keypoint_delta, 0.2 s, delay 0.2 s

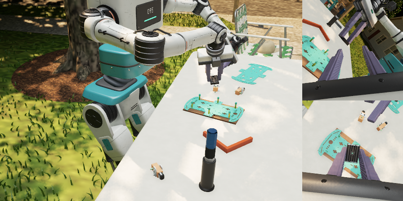R 259 490 1124, 14 86 48, 99 -14 -5, 33. L 298 471 1246, -51 7 -86, -49 -85 22, 54. Base. Camera 658, -1 47 88, 100 1 0

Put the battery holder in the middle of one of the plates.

R515547528510513470484527441 L481491564554514463516532508 B500500500
